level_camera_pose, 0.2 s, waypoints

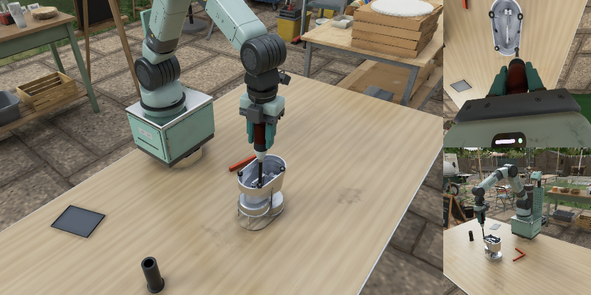R 73 499 661, 0 100 0, 85 0 -52, 37. Camera 848, -3 62 79, 100 5 0
R518625415500600500585500448037

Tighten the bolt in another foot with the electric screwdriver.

R518625415500600500585500448027
